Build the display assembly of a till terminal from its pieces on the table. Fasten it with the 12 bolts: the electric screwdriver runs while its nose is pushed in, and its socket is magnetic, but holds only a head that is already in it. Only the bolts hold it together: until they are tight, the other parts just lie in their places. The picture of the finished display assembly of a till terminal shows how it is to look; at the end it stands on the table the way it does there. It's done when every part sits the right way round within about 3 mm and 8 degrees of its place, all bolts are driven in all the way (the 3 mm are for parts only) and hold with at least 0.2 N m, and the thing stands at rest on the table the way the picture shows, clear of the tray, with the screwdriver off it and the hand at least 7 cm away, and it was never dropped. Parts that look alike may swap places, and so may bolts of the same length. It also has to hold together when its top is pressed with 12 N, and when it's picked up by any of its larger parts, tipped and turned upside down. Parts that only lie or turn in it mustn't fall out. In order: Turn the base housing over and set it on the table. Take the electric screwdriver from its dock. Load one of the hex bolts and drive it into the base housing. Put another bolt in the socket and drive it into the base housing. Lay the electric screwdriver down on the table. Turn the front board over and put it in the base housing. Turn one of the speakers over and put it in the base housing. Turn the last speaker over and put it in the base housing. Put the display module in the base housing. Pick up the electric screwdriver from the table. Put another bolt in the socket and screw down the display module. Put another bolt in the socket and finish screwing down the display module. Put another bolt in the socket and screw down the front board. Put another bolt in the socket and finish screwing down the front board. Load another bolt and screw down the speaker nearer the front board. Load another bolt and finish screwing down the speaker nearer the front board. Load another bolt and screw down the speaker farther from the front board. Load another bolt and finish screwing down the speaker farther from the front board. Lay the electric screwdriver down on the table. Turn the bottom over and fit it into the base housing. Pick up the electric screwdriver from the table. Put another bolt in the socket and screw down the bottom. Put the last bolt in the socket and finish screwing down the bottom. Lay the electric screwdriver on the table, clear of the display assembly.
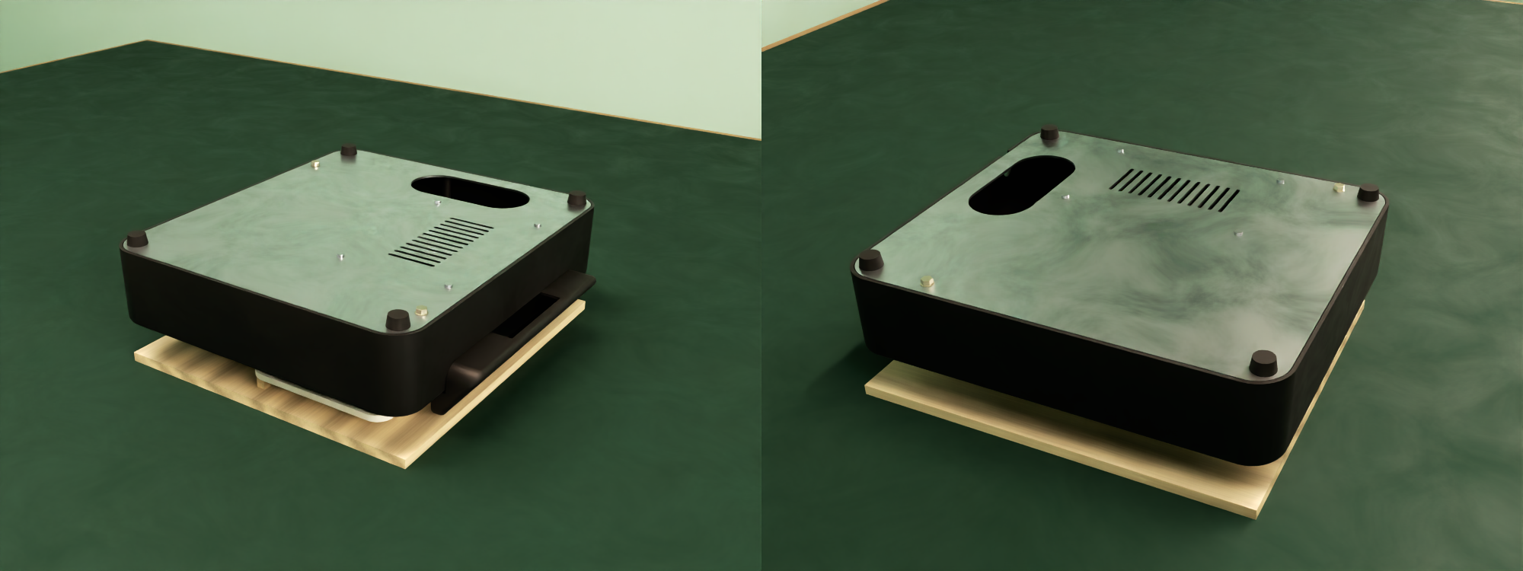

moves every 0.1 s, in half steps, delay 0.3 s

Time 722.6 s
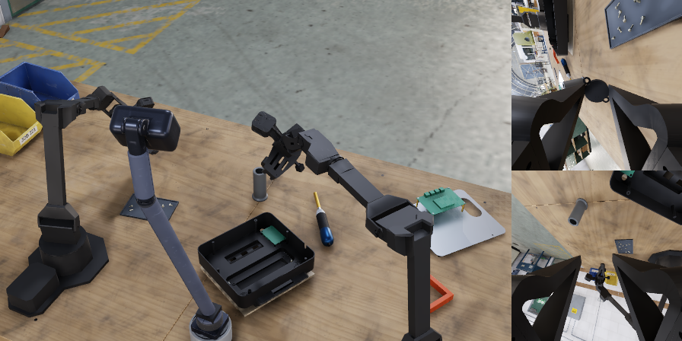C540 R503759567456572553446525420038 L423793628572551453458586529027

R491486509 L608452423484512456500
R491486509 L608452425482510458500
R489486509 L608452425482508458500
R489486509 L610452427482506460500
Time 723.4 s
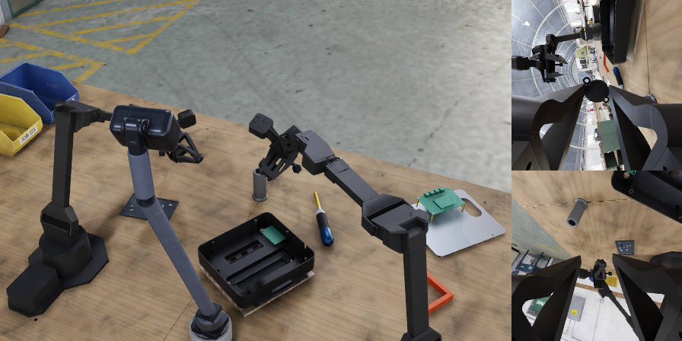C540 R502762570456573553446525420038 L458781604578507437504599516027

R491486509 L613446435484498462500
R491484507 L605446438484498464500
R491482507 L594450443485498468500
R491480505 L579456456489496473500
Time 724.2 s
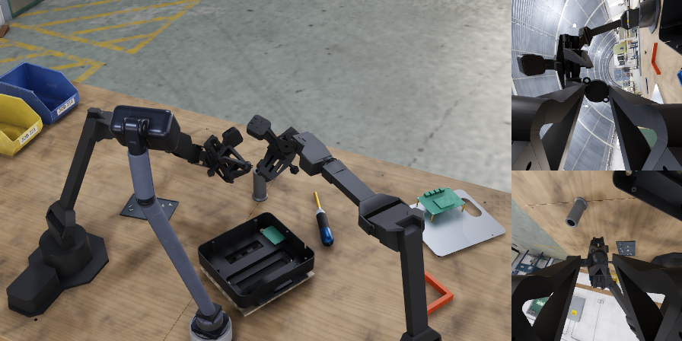C540 R501764571456573553446525420038 L491770581572467439538592495027

R493484505
L504484502
R493482505
R494480503
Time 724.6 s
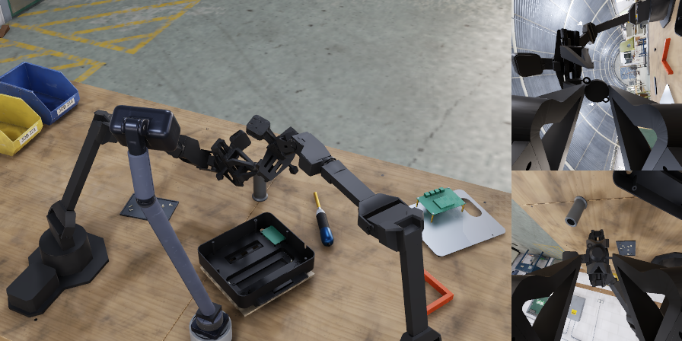C540 R500764572456573553446525420038 L495768579571462441542590493027

R494480503
hold
hold
hold
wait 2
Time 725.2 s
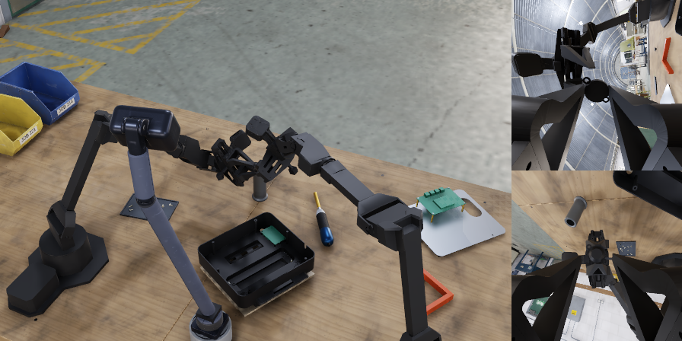C540 R500765572456573553446525420038 L495768579571462441543590493027

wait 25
R491486507 L502482500
R484496514 L500476500
R480504520506498505500
R480504522 L498476500
R482500520
R484494516
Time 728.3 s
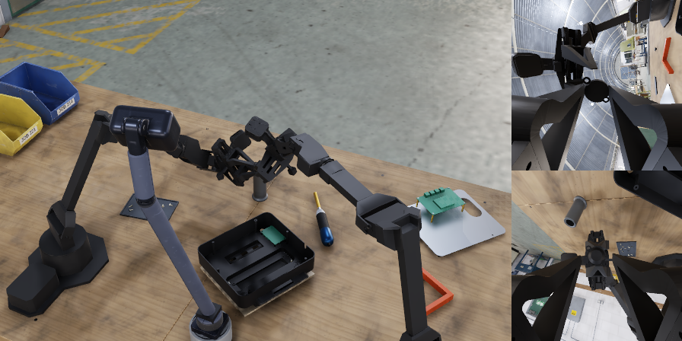C540 R499767573456573553446525420038 L495768579571462441543590493027

R489488513
hold
hold
hold
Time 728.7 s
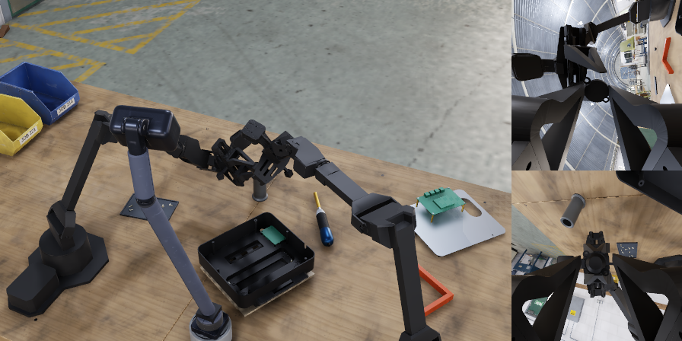C540 R497770576455572553446525420038 L495768579571462441543590493027

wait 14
R494476503506500503494
hold
R494476503506500503494
hold
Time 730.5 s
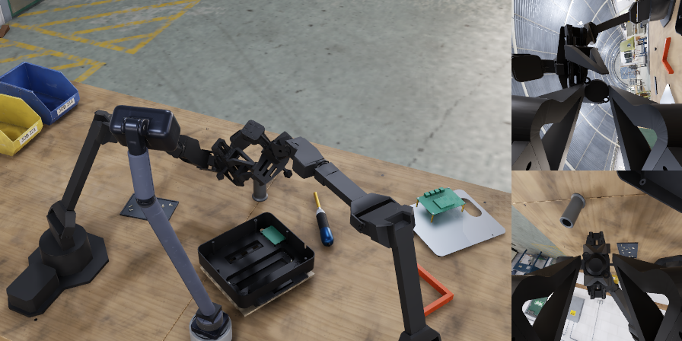C540 R497771576455572553446525420037 L495768579571462441543590493027

R494478501506498505494
hold
R494478501504498504494
R494478499504500502500 L498476500
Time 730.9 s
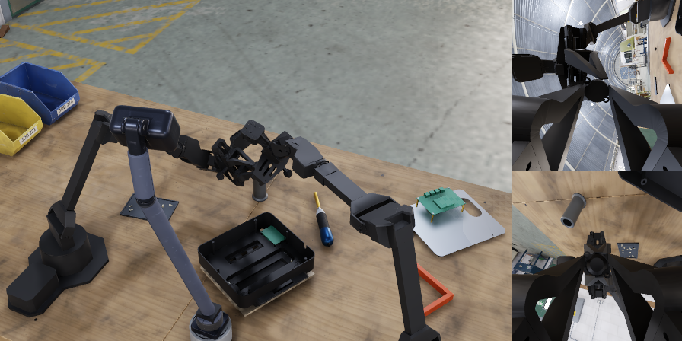C540 R497771577456572553446525420028 L495768579571462441543590493027

hold
hold
hold
hold
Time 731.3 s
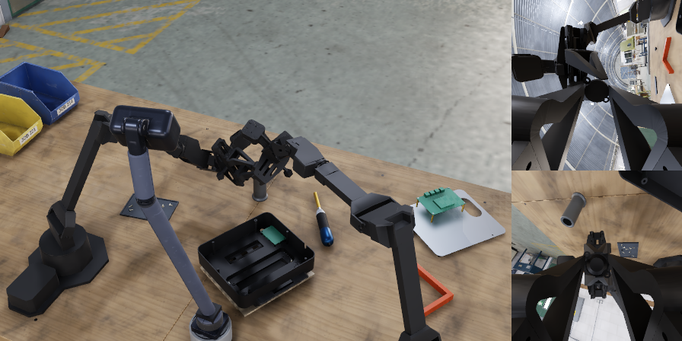C540 R497771577455572553446525420027 L495768579571462441543590493027

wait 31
L500476500503500494515
L500476500503500494510
hold
hold
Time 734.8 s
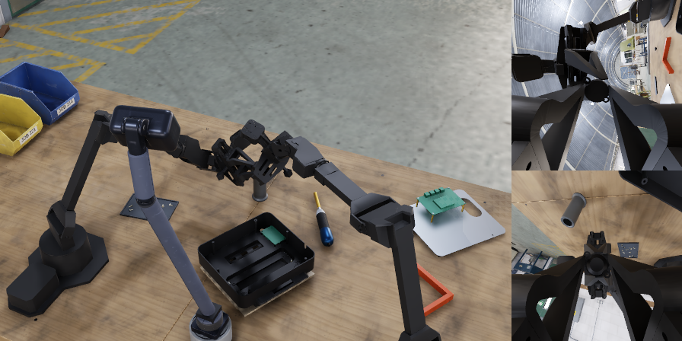C540 R497771577456572553446526420027 L495768579571462441543590493027

R501470494 L493482505
R510456481504498500500 L482496516502500496500
R517460468499494492500 L469498527502500500500
R521478454490490479500 L460490534501502506500
R524504438480484462500 L469478529500506518500
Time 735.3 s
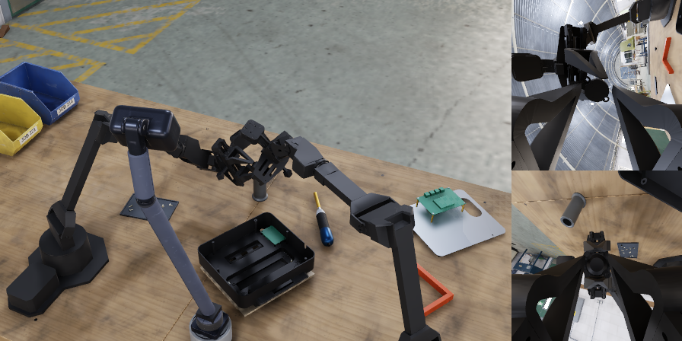C540 R497771577456572553446525420027 L495768579571462441543590493037

R528530422471480447500 L489458513499512532500
R531552409463476434500 L511442495497516548500
R534574399457476425500 L530432483496516562500
R539576393456478421500 L534432481495512568500
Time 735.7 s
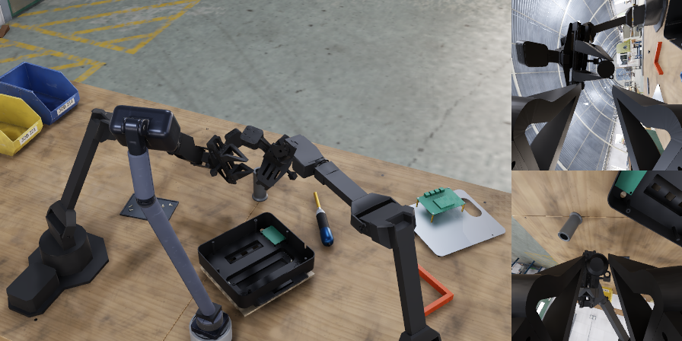C540 R501774569465583543454524414027 L491770584573467440534593490037

R543570394458480419500 L534434479495502566500
R543562398460484421500 L530438483498496556500
R544554406465488426500 L524442486502492542500
R540548422472490437500 L515446489505492529500
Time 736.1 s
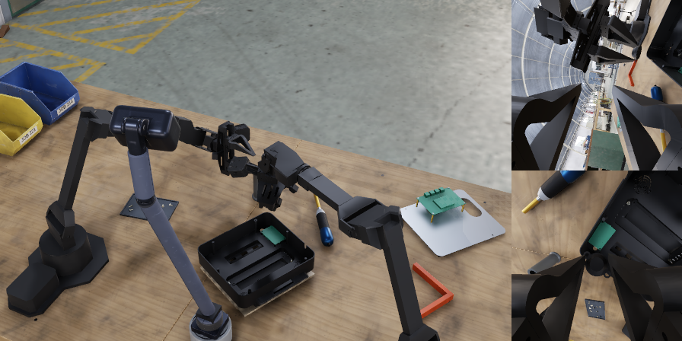C540 R507787553500599516475515404027 L495766583575491435494598480037

R538546442479494452500 L509450493506494517500
R536548459487496469500 L505452494
R536548480498500484500
R535542492 L498454496507500493500
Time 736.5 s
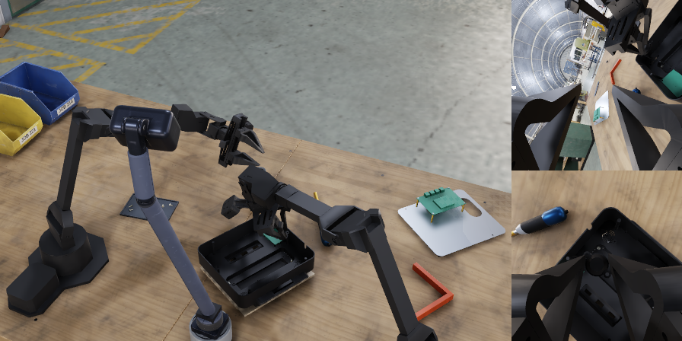C540 R513798538538592497486503401027 L499764581577512437466591475037

R532532499 L498456496
R532518503506502503500
R527506507
R519494508
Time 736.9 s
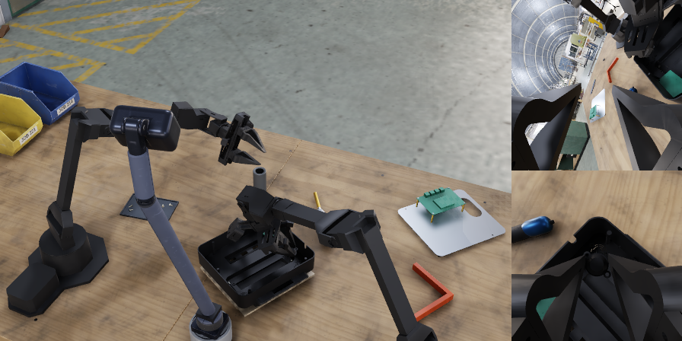C540 R519808533548587493488499401027 L499763581577515438462589476037

R509484507
hold
hold
hold
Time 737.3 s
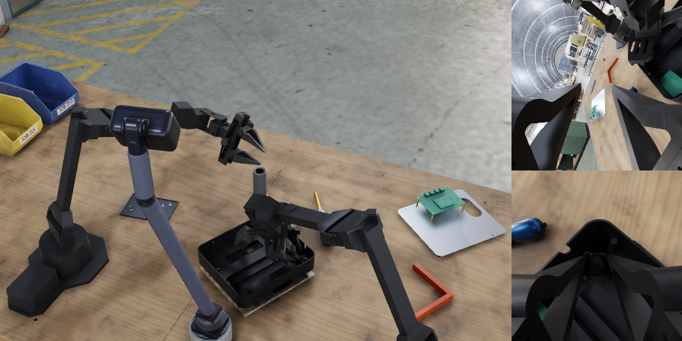C540 R523813533549587493487499401027 L500763581577515438462589476037

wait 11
L498458496505500492500
hold
hold
hold
hold
hold
hold
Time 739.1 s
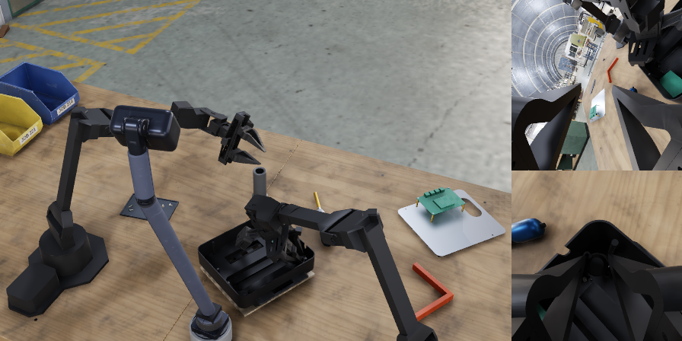C540 R523814533549587493487499401027 L500763581577515438462589476037

hold
hold
hold
hold
hold
hold
hold
R497474506
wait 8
R500482504504500502500
R504498502502500498500
R506506501502500496500
R506510501
R504508500
R500504500
hold
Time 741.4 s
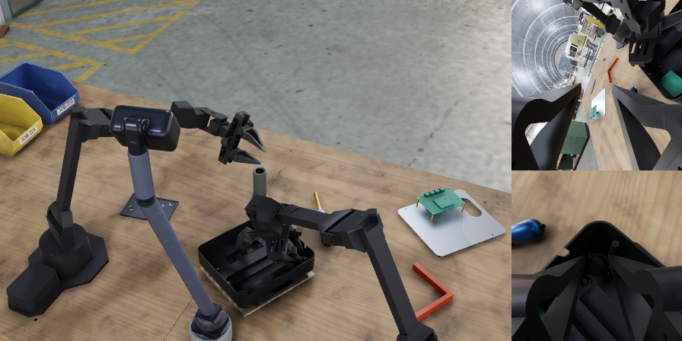C540 R524815533550586493486500401027 L500763581577515438462589476037

hold
hold
hold
hold
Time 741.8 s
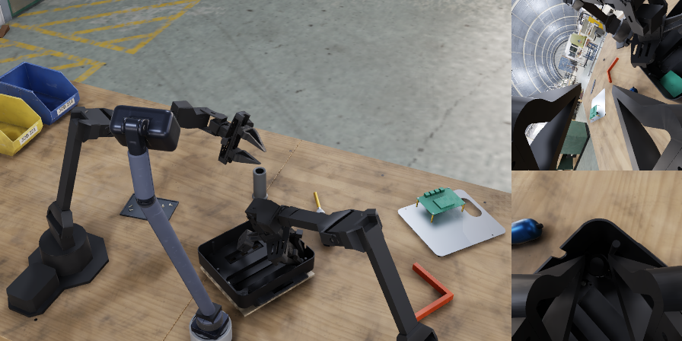C540 R524816533550586493486500401027 L500763581577515438462589476037

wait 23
R498494500
R496492498
R492492495
R490492495
R488494495
R490494495
R490496495
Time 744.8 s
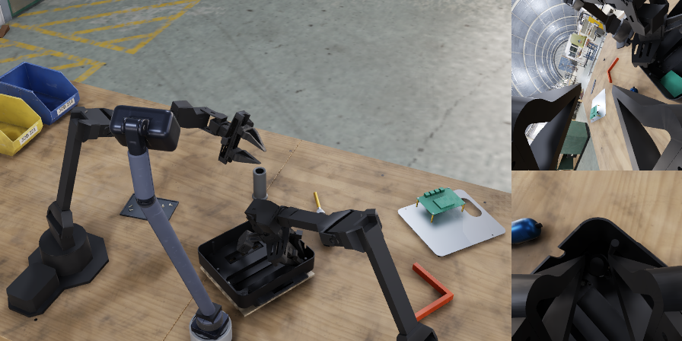C540 R524816532551586493486500401027 L500763581577515438463590476037

hold
R492498495
R494498497
hold
R494498497500500500500
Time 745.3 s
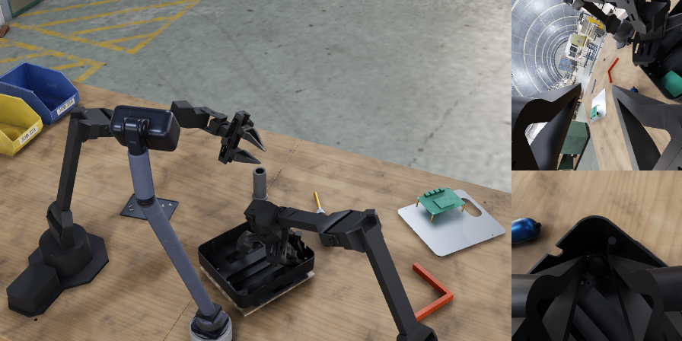C540 R524816532551586493486500401027 L500763581577515438463590476037

R494498495
R494498495500502502500
R494496495500500502500
hold
R492496497500498502500
R492496497500496502500
hold
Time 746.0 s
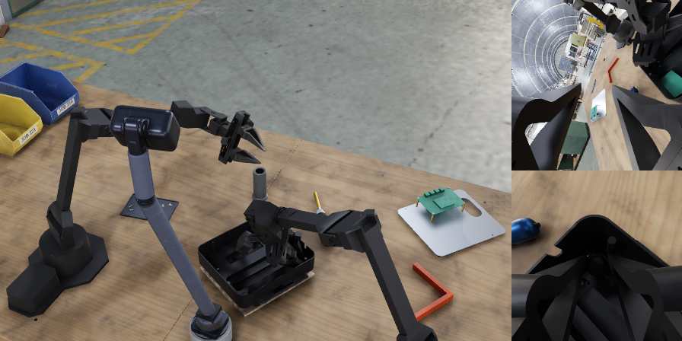C540 R524817532551586493485501401027 L500762581577515438463590476037

R492496497500494502500
R492494497
hold
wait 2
R494492499500500500500
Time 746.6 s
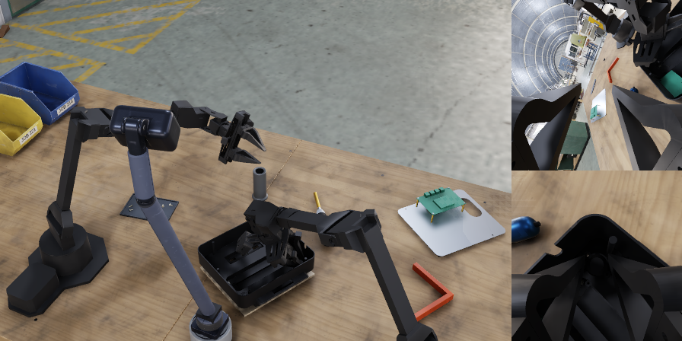C540 R524817532551586493487500401027 L500762581577515438463590476037

R496494502
hold
R496494504
R496492504502500502500
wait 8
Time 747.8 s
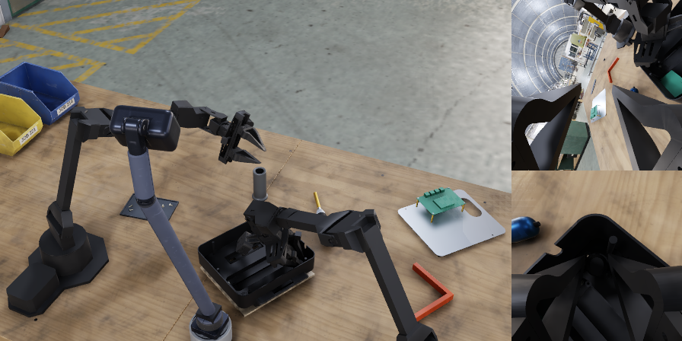C540 R524817532551586493487500401027 L500762581577515438463590476037

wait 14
R496492504502500502515
R496492504502500502505
hold
hold
hold
hold
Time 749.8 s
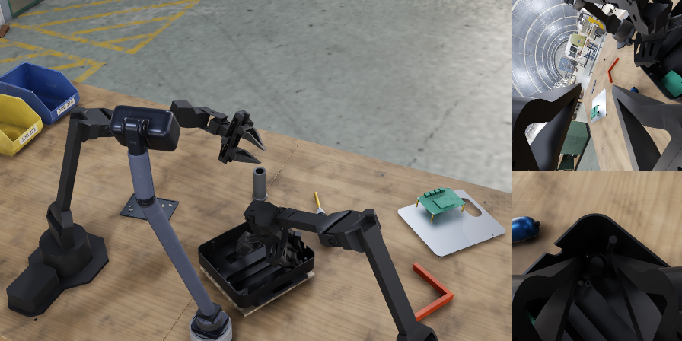C540 R524817532551586493486500401039 L500762581577515438463590476037

hold
hold
hold
hold
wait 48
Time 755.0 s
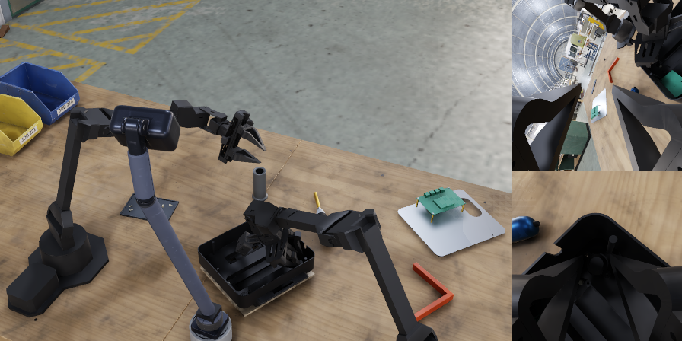C540 R524817532551586493487499401032 L500762581577515438463590476037

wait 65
R496488504
R486474503
R474454501
R460434502502498502500
R451420503
R456410499503498506500
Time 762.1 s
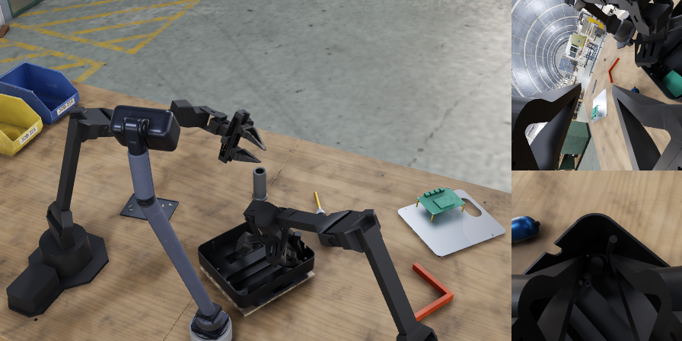C540 R524817532551585492486499401032 L500762581577515438463590476037

R473406493503502510503
R516422478501508514500
R560432464498512520503
R597444452496518522500
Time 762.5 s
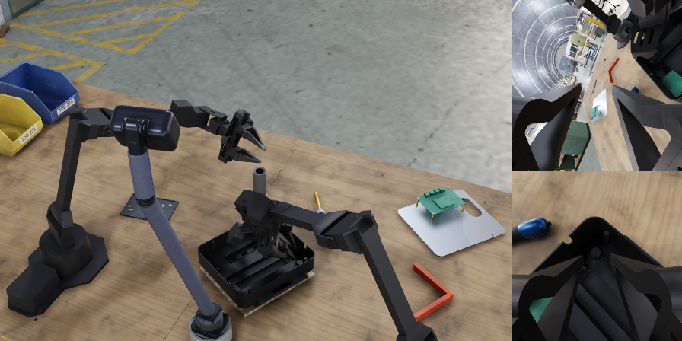C540 R518807532551586493487499401032 L500762581577515438463590476037

R618456448494520523500
R622460444494522523500
R621464440496520524500
R619468440498520524500
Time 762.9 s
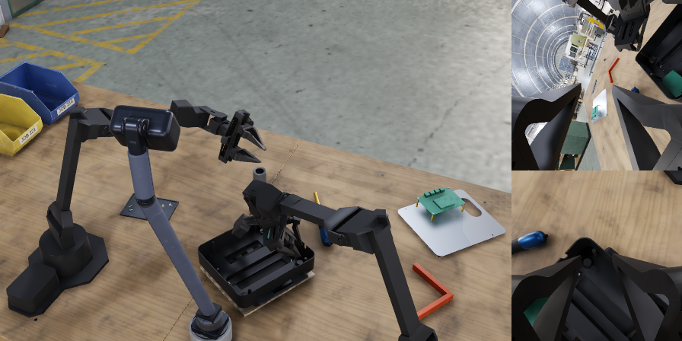C540 R524799526545588487482495402038 L500762581577515438463590476037

R619476440500520524500
R619480440502520522500
R619486440504520522500
R619490438506520521500
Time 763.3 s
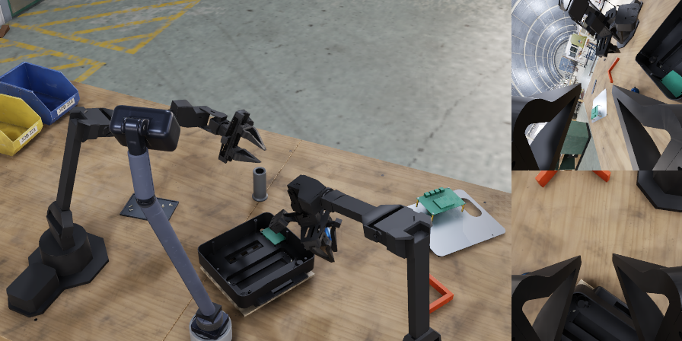C540 R544796517533592477472487405038 L500762581577515438463590476037

R619494440508522521500
R619496440508522519500
R618500444510522517500
R618502444513522515500
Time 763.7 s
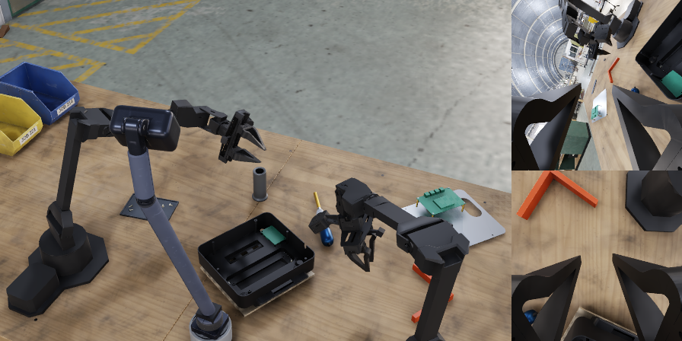C540 R563794507520594474464482408038 L500762581577515438463590476037

R618504446515524514500
R620506446517524512500
R620510446517524508500
R624516446519524506500
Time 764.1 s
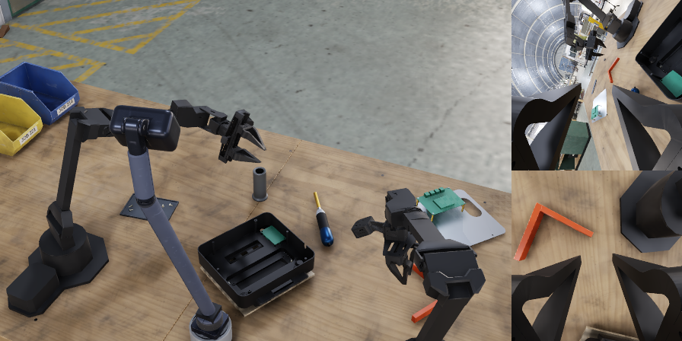C540 R583795498507597475456481412038 L500762581577515438463590476037

R624518446518524504500
R630522449518526502500
R632526449516526500500
R630532447516526498500
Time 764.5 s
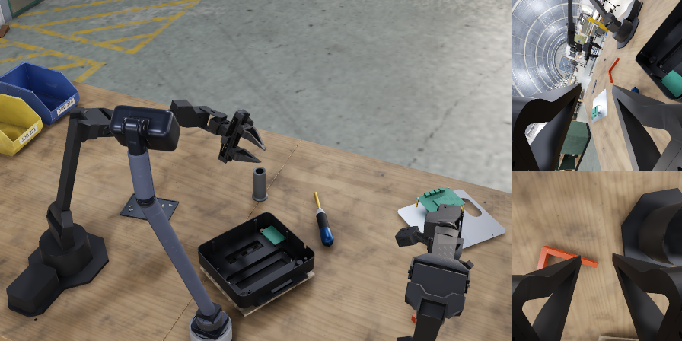C540 R602797489499598483447485417038 L500762581577515438463590476037

R630530447517526496500
R632528447517526494500
R632526449515524491500
R625528453513522491500
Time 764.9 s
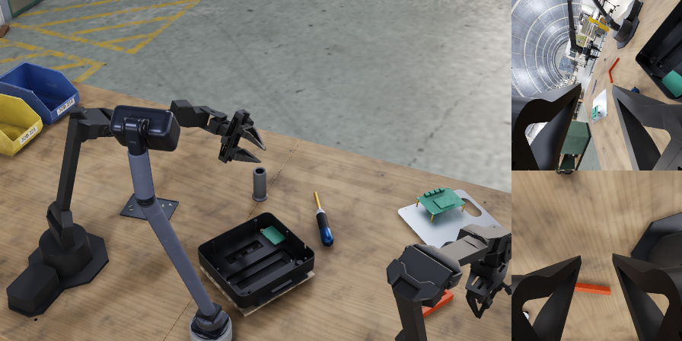C540 R623802479495599491436490423038 L500762581577515438463590476037

R615530457513520491500
R590538469509516495500
R565546478506512497500
R535546490
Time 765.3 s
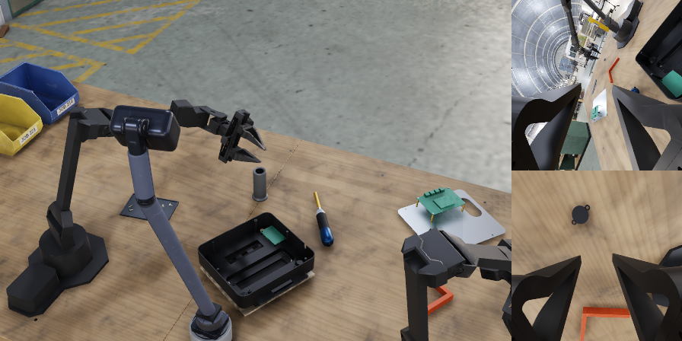C540 R642807470497600499427497432038 L500762581577515438463590476037

R519538496502504496500
R508524499
hold
hold
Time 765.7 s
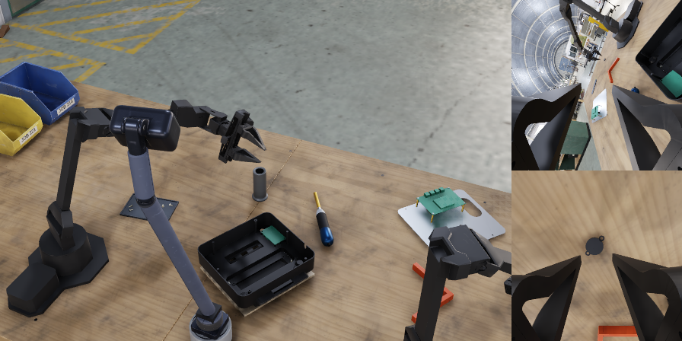C540 R653815466497600503422500437038 L500762581577515438463590477037

hold
hold
hold
hold
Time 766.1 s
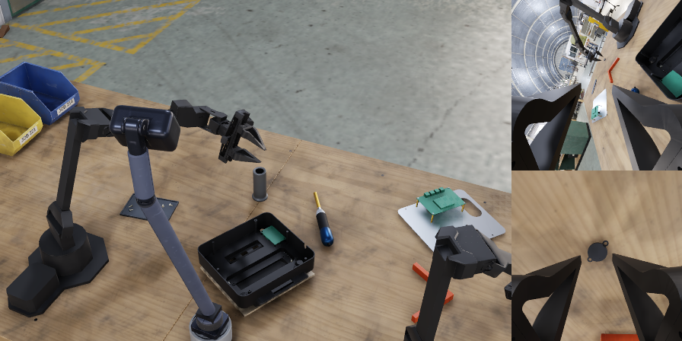C540 R654818465498600503422501438038 L500761581577515438463590477037

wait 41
R502506498
R502516496
R501526494
R501528494500502498500
R500524496
R502518498
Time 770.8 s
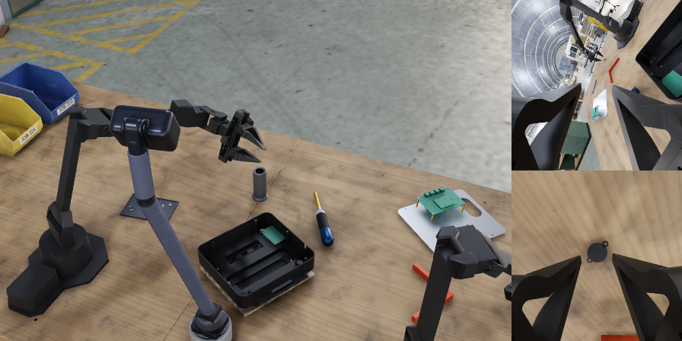C540 R654819465498600503422501438038 L500761581577515438463590477037

R502512498
hold
hold
hold
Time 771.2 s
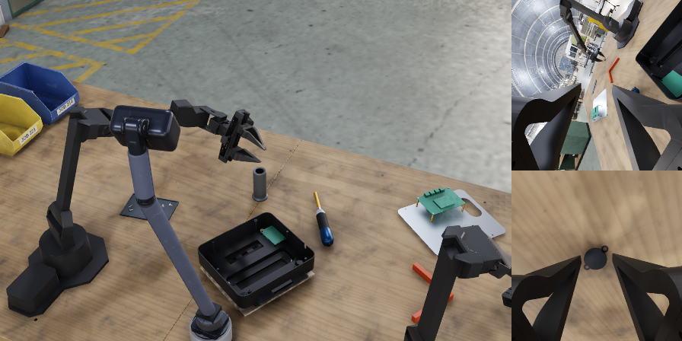C540 R653824465499600503421501438038 L500761581577515438463590477037

hold
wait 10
R502498498500502500494
hold
R502498498500502500494
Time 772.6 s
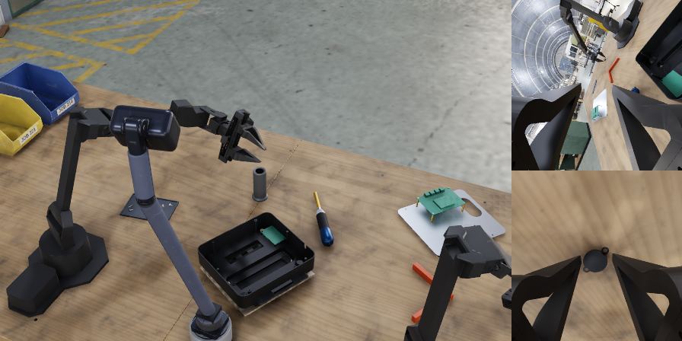C540 R653825465499600503421501438038 L500761581577515438463590477037

hold
R504496498500500500494
hold
hold
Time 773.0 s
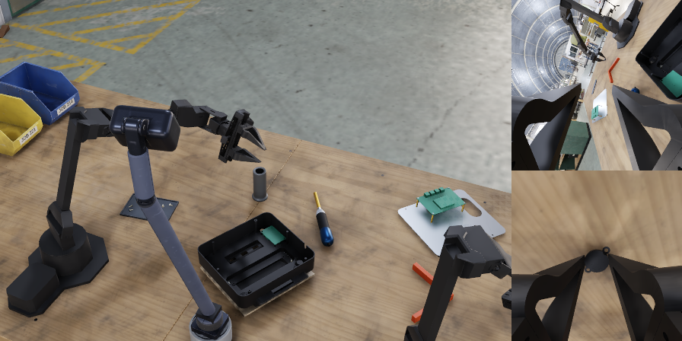C540 R653825465499600503421501439028 L500761581577515438463590477037

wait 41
R504494500
R508472501502500496500 L502478496
R510448505503500494500 L508484497500500496500
R500430516506498497500 L513486495
R485424529512496499500 L515488495
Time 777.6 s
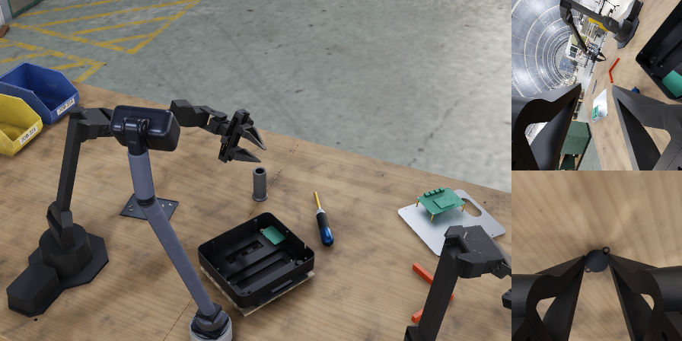C540 R653825465498600503421500439027 L500761581577515438463590477037

R455434550517494508500 L513486495
R427446567524492517500 L513484495
R407450579528490523500 L513484495
R395452584531490527500 L513484493
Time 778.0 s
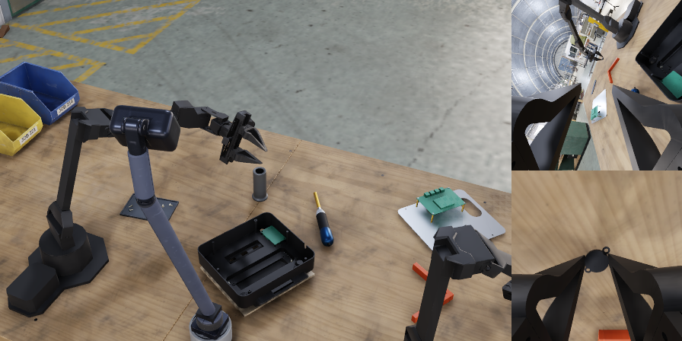C540 R651817467495600506422500438027 L501762580577515438463590476037

R391450587531490529500 L513484493
R389452587531490531500 L511482493
R386452589531488531500 L513482493
R388452589531488533500 L513482493500500496500
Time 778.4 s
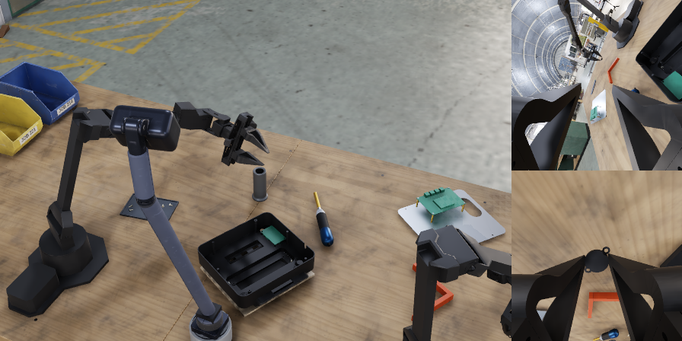C540 R636811479481596520425499434027 L502763579577515438463590476037

R390450589531488533500 L515484493
R391452587529490535500 L517486492
R391454587526488539500 L517486490
R391456587524488541500 L517486490
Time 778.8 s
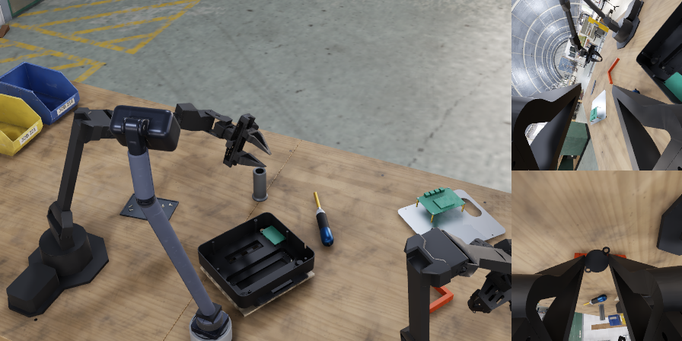C540 R619804493462586533430496429027 L503763578576515437462589476037

R389456585524488543500 L517484488
R387456581522488542500 L517484490
R389452583522486542500 L515484489500498496500
R391450587522486542500 L515484491
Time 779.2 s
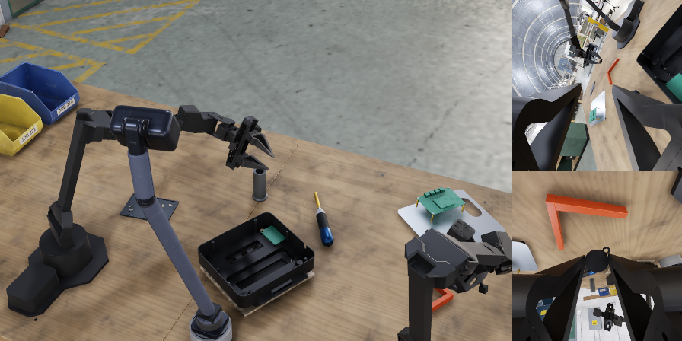C540 R601798507443571541436492424027 L505764577576516437462589476037

R390450589520486542500 L515484491
R394446590520486542500 L517486490
R395446588520486544500 L517484490
R395444584520488544500 L517484492
